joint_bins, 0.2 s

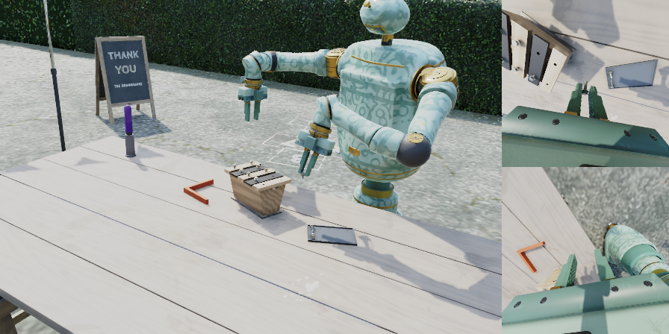R joints 84 66 -74 119 127 -119 -8, 419 -309 236, 0 0 -100, -99 -17 0, 34. L joints 69 33 -71 119 94 -122 146, 456 109 174, 31 -2 -95, -44 88 -16, 14. Torso joints 324. Base. Camera 1235 1123 692, -46 -80 -38, -87 48 4

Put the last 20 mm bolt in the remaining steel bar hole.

128 128 128 128 128 128 128 78 138 96 107 113 111 109 142 0 128 128 128 128
